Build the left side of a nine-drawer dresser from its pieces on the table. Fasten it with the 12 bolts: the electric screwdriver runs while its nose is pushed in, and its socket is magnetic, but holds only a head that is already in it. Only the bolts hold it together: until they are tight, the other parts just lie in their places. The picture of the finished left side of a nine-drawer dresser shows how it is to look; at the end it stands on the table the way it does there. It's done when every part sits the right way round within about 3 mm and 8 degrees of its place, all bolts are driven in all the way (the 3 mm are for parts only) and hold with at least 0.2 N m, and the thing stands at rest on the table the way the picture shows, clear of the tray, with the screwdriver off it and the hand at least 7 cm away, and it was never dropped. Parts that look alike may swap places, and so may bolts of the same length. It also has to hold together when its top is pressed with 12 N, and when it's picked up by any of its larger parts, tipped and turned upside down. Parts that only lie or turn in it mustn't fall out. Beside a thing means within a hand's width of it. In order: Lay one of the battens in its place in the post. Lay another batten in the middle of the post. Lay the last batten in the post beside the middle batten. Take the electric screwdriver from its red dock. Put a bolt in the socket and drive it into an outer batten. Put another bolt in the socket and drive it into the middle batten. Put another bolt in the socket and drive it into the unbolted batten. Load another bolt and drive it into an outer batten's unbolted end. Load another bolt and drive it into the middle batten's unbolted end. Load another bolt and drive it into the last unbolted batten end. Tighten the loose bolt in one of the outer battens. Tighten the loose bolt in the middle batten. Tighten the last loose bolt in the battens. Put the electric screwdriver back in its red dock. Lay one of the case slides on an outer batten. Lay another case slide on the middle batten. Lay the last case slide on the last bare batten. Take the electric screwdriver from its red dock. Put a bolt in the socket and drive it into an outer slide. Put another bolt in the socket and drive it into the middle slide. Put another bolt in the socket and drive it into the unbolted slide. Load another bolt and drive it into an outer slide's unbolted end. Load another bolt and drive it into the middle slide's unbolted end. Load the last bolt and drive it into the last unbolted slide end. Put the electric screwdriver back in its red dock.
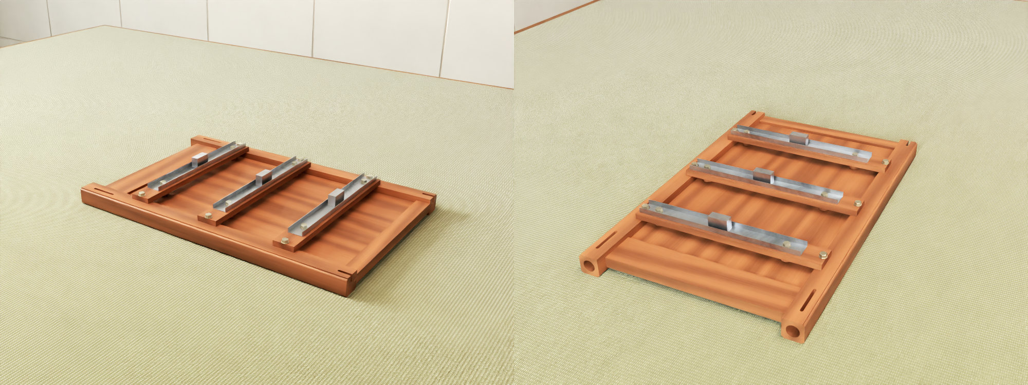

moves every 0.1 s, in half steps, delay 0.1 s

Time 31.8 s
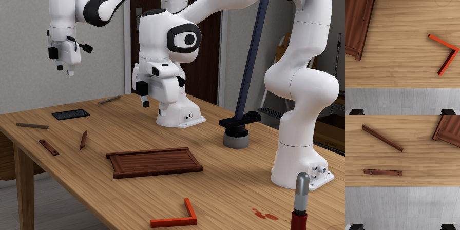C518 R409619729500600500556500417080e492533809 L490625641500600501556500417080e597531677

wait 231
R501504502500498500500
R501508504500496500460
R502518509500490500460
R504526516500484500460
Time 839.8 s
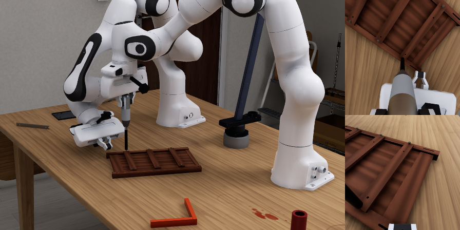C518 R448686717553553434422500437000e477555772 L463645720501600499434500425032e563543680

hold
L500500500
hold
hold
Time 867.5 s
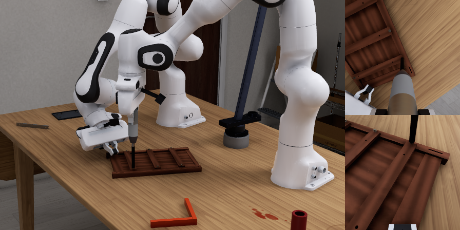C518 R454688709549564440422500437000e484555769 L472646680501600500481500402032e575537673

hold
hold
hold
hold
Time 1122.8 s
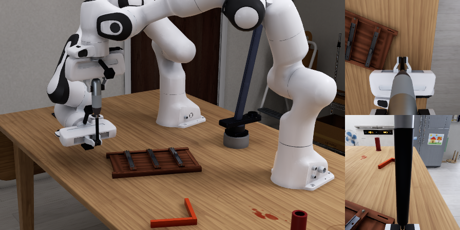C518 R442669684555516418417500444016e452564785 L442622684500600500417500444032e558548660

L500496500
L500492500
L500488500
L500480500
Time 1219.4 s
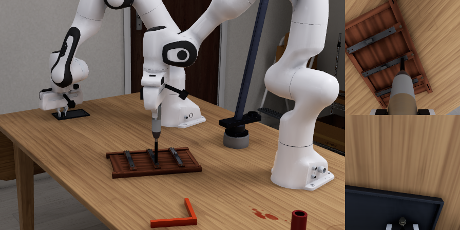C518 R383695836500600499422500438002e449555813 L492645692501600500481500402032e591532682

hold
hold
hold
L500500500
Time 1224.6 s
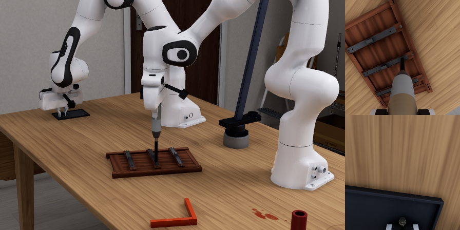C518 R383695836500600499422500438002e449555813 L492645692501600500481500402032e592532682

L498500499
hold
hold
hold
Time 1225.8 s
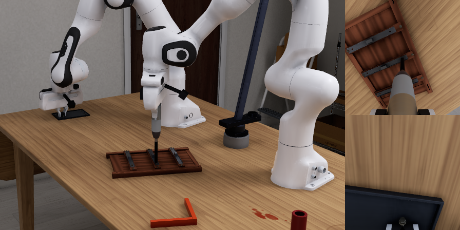C518 R383695836500600499422500438002e449555813 L491645692502600500481500402032e591532681

L500500500
L502502499
L502504499
L502506501
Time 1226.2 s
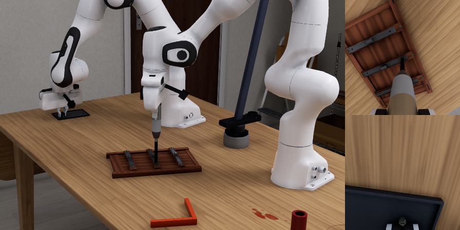C518 R383695836500600499422500438002e449555813 L492646692501600500481500402032e591532682

L502508501
L502508499
L502508499
hold
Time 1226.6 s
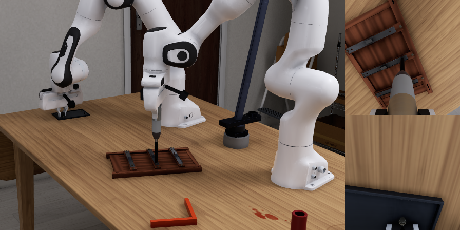C518 R383695836500600499422500438002e449555813 L492646692501600500481500402032e591532681

hold
hold
L502508499
hold
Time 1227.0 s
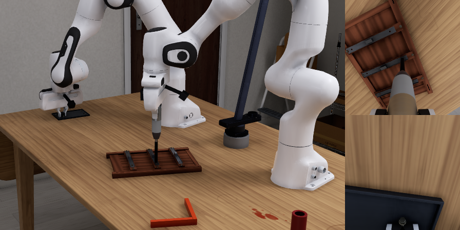C518 R383695836500600499422500438002e449555813 L492646692501600500481500402032e591532681

hold
L504506501
hold
hold
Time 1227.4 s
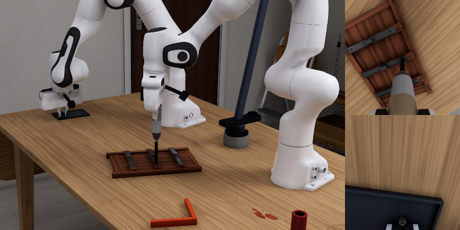C518 R383695836500600499422500438002e449555813 L492646692501600500481500402032e591532681

L502506499
hold
hold
hold
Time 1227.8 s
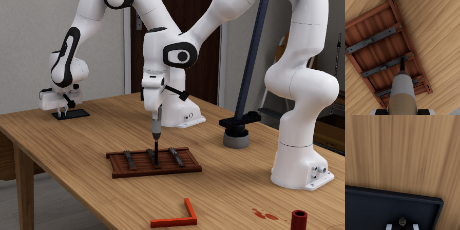C518 R383695836500600499422500438002e449555813 L492646692501600500481500402032e591532681

hold
R500500500
R500496500
R501490498
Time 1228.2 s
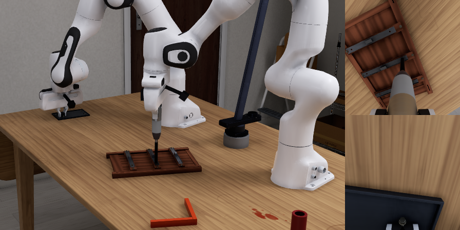C518 R383695836500600499422500438002e449555813 L492646692501600500481500402032e591532681

R505482491 L502508501
R512472481497500497500
R520464466495500494500 L504506499
R529462452492500491500
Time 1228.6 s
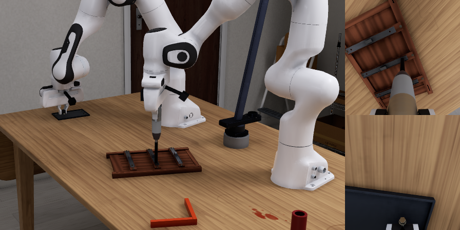C518 R385689832502600497421500438002e454550812 L492647692501600500481500402032e591532681

R537462434490500491500
R542464423486500490500
R544464415487498488500 L502508499
R547468414485500487500
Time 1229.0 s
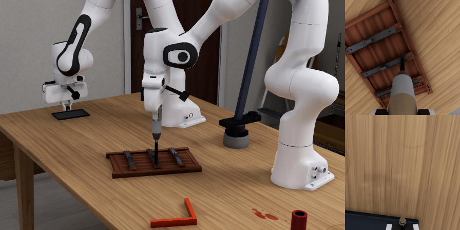C518 R394681817509599489422500438002e464543811 L492647692501600500481500402032e591532681

R549474406485500487500
R551482405485498487500 L504506501
R552488403485498487500
R553494405483500487500
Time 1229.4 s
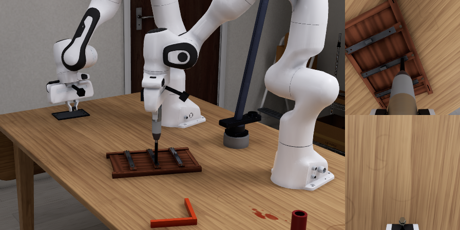C518 R404677797517596479422500438002e472539811 L492647692501600500481500402032e591532681

R555498408483500487500
R554500410483498487500
R553500407485498487500
R551500407485500487500
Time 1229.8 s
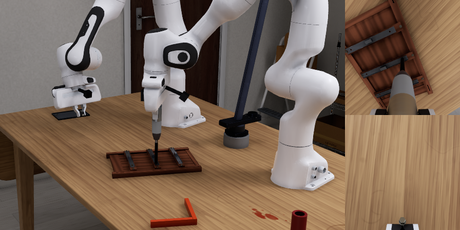C518 R416677777526591469422501437002e474538808 L492647692501600500481500402032e591532681

R551500405483500489500 L504508499
R551498405483500489500
R553498405485500487500
R554500403485500487500 L502506501
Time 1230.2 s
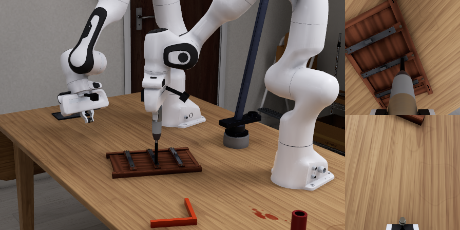C518 R427676757534585459422501437002e476539804 L492647692500600500481500402032e591532681

R554504403483500489500
R554508403483498489500
R551512405483500487500
R551514407485500487500
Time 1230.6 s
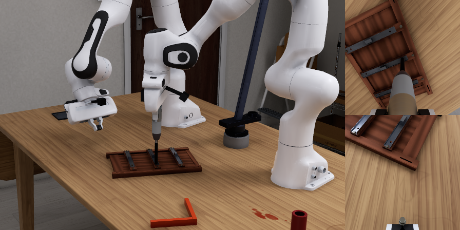C518 R439678737541576450422501437002e474542797 L492647692501600500481500402032e591532681

R548512410484500489500
R545514413484500489500
R544520423486500490500
R538524434490500493500
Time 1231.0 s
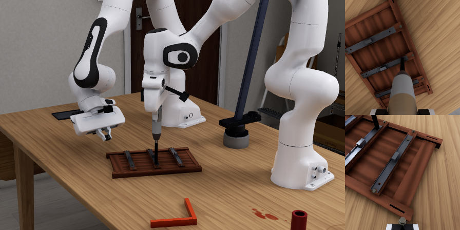C518 R449681719547567443423501437002e470547789 L492647692501600500481500402032e591532681

R530526448493502496500e488528463
R522528463495502496500
R515526477
R508520488
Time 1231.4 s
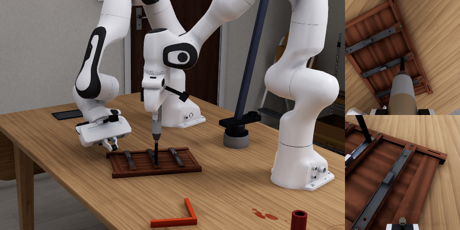C518 R454686710549564440422500437002e468552783 L492647692501600500481500402032e591532681

R504512495
R501508498
hold
hold
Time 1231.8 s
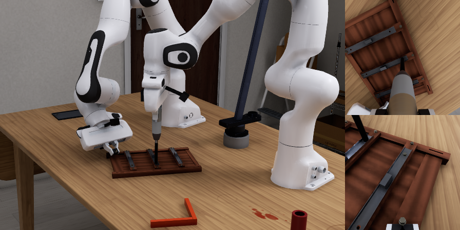C518 R455688709549564440422500437002e467553782 L492647692501600500481500402032e591532681

hold
hold
hold
hold
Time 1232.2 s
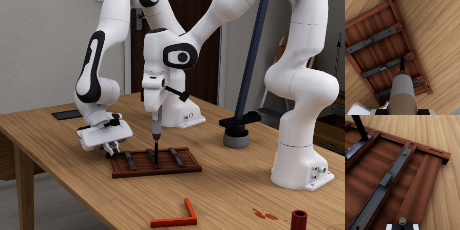C518 R455688709548564440422500437002e467553782 L492647692501600500481500402032e591532681

hold
hold
hold
hold
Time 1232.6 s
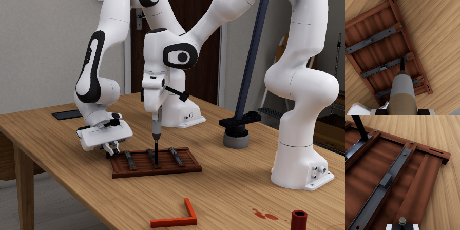C518 R455688709548564440422500437002e467553782 L492647692501600500481500402032e591532681

hold
hold
hold
hold
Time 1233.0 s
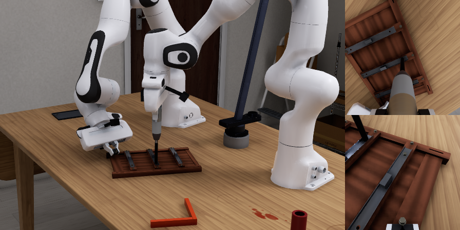C518 R455688709548564440422500437002e467553782 L492647692501600500481500402032e591532681

hold
hold
hold
hold
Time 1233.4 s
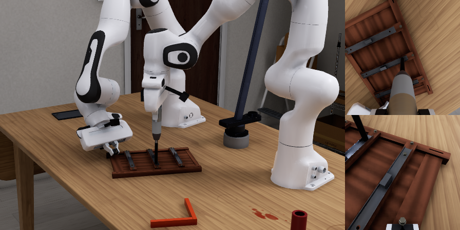C518 R455688709548564440422500437002e467553782 L492647692501600500481500402032e591532681

hold
hold
hold
hold
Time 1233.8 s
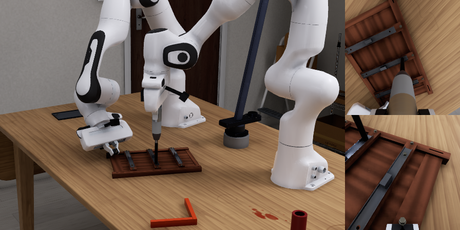C518 R455688709548564440422500437002e467553782 L492647692501600500481500402032e591532681

hold
hold
hold
hold
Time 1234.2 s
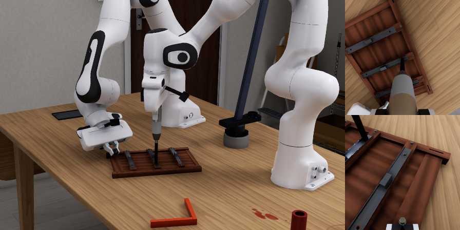C518 R455688709548564440422500437002e467553782 L492647692501600500481500402032e591532681

hold
hold
hold
hold
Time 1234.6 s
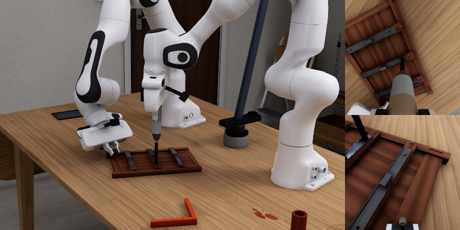C518 R455688709548564440422500437002e467553782 L492647692501600500481500402032e591532681

hold
hold
hold
hold
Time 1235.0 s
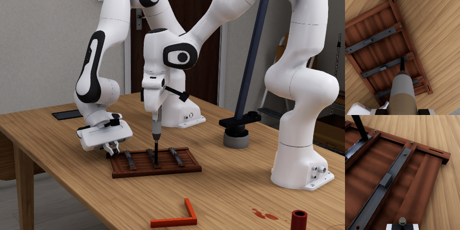C518 R455688709548564440422500437002e467553782 L492647692501600500481500402032e591532681

hold
hold
hold
hold
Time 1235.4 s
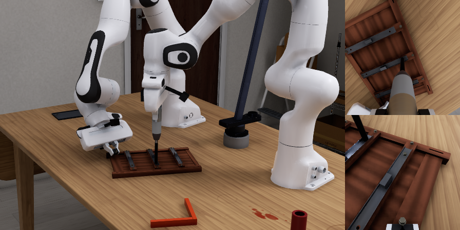C518 R455688709548564440422500437002e467553782 L492647692501600500481500402032e591532681

hold
hold
hold
hold
